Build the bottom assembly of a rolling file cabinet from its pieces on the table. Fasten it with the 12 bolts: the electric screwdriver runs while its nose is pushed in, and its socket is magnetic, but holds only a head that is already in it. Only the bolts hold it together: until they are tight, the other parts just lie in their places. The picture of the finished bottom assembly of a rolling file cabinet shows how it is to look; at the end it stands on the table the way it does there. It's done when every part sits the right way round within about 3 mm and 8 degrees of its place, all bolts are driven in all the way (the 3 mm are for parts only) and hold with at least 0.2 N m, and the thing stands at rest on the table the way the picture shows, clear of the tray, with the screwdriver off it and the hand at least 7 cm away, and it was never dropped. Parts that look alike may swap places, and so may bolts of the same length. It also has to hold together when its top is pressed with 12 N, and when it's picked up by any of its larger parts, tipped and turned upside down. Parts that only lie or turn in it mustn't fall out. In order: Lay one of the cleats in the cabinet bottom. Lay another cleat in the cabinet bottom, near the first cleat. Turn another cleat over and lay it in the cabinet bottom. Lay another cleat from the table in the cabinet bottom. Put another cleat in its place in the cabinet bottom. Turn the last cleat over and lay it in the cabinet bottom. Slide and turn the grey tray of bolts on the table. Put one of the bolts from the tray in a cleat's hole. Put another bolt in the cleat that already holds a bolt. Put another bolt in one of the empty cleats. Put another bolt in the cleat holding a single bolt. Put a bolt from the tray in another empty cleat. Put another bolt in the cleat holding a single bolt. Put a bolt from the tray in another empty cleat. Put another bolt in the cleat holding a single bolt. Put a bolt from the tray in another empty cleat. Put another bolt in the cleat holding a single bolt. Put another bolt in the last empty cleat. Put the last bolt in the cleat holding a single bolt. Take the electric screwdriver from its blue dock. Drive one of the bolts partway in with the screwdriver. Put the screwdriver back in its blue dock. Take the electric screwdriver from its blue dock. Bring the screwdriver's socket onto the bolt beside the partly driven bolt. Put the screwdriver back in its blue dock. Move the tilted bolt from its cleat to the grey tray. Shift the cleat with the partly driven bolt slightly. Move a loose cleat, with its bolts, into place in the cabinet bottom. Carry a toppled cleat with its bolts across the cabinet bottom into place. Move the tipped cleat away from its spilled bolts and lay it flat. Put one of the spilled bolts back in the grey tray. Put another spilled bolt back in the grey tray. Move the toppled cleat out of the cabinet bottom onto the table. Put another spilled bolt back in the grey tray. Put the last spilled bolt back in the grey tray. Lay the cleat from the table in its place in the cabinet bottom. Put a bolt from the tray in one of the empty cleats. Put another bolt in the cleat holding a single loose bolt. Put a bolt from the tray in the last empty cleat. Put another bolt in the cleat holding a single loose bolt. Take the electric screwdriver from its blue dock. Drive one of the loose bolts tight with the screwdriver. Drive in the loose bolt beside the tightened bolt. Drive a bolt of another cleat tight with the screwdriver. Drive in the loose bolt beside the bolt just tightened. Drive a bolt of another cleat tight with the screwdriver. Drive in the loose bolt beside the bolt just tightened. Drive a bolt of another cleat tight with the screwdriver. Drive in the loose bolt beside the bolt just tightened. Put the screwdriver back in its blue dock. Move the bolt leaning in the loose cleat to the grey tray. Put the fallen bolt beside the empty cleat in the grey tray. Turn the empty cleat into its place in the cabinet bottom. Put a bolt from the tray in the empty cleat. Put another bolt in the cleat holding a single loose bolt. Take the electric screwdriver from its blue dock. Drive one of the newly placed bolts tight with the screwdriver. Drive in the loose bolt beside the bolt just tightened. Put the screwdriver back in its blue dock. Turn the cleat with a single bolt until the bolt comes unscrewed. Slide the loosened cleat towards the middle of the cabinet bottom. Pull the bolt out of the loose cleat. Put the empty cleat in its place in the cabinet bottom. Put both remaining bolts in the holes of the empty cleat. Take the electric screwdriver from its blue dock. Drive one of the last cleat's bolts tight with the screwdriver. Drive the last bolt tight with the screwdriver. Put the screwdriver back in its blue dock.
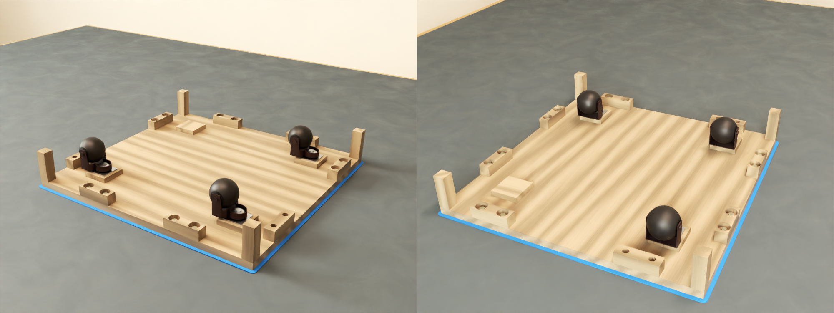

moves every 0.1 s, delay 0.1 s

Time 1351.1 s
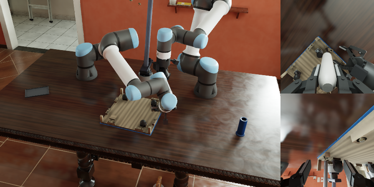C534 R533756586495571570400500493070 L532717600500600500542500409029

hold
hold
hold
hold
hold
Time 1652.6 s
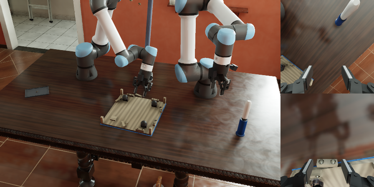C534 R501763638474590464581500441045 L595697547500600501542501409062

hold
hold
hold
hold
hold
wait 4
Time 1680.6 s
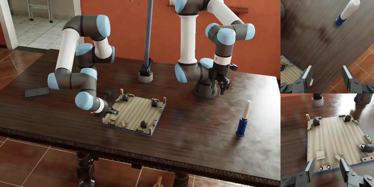C534 R463736562536574558585500447055 L595697547500600501542501409062

R502472498486510509500
R502472498486509510507
R505475500487509510500
R508479502487510511500
R513486502487510511500
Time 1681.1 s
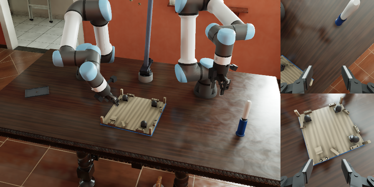C534 R465723561529590532574500433062 L595697547500600501542501409062

R518491503487509512500
R521498504489509512500
R524502505489510512500
R521508504489510513500
R518513503489509514500
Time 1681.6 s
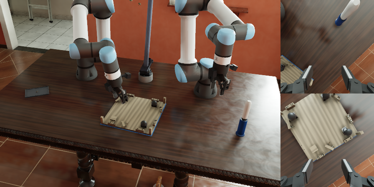C534 R476722563511599508560500420062 L595697547500600501542501409062

R511520501490509514500
R505526500490509514500
R502529500491509514500
R501529500492509515500
R501529500492510515500
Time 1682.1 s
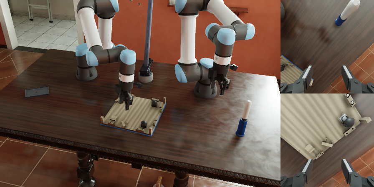C534 R479734563485598492546500411062 L595697547500600501542501409062

R501529501492510515500
R501529501493509516500
R500529501494509516500
R500526500495508514500
R500522500496506512500
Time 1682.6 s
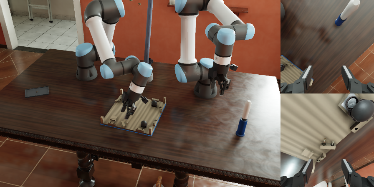C534 R480749563457589486529499404062 L595697547501600501542501409062

R500517500498505510500
R501511501499503507500
R501505500499501503500
hold
hold
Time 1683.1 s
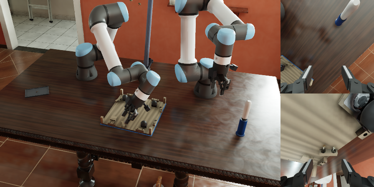C534 R480754564447584486524499403062 L595697547500600501542501409062

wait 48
R500502500500501500500
R500505499
R500509498
R501510499
R501510500
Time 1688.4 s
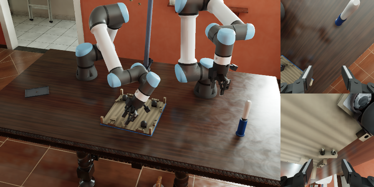C534 R480757563447584487523499403062 L595697547500600501542501409062

R500509500
R500507500
R500504500
R501502500
hold
